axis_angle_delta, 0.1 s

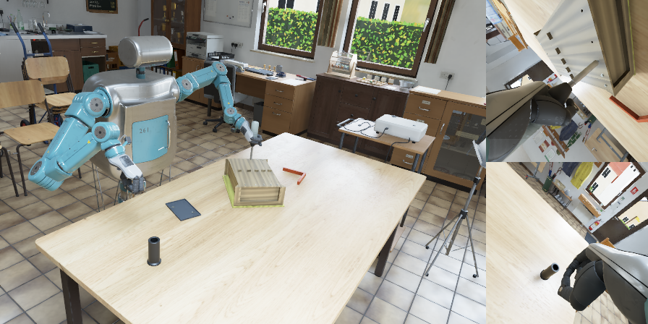R 429 -329 219, 0 1 -100, 100 1 0, 0, tips 18 40 106, 20 50 107, 7 44 66. L 429 484 210, 69 67 -27, -61 74 28, 0, tips 36 -63 103, 19 -34 72, 6 -34 71. Base. Camera 1308 -997 841, -51 76 -40, 80 59 10

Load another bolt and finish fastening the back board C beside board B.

right position: 0.0 0.0 0.0; thumb: 0.0 0.2 -0.1; index: 0.1 -0.2 -0.1
left position: -0.1 0.0 -0.5; rotation: 0.51 -0.16 0.84 0.1; thumb: -0.2 -0.3 -0.1; index: 0.3 -1.0 -1.6; middle: 0.1 -0.8 -1.7
base: 0.0 0.0 0.0
